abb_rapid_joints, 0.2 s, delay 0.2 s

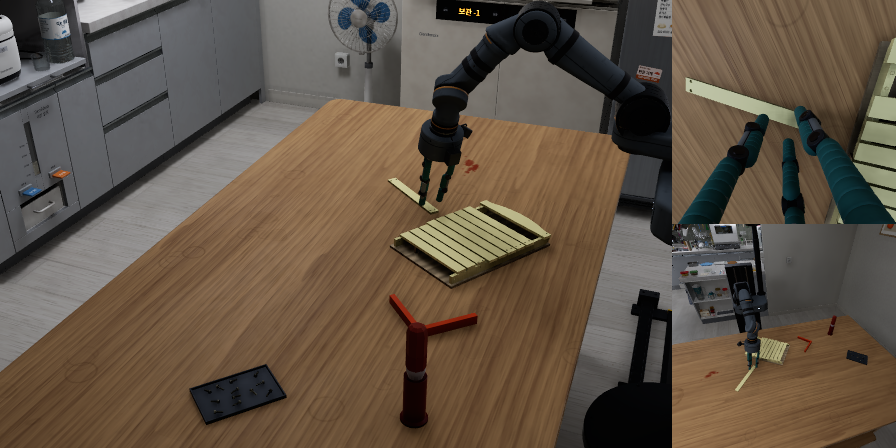R joints 10 -17 47 95 -30 35 -91, 673 -28 42, 19 -16 -97, -95 -29 -14, 41. Torso joints 703. Base. Camera 183 1660 945, 35 -80 -49, -92 -39 -2
MoveAbsJ [10.2,-16.7,47.2,94.6,-29.6,34.9,-91.4], vmax, fine, tool0;
g_MoveTo 41.0;
Set_torso [703.3];
Set_base [0.0,0.0,0.0];

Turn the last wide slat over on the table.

MoveAbsJ [10.6,-12.2,49.2,78.3,-20.9,51.5,-99.7], vmax, fine, tool0;
g_MoveTo 58.3;
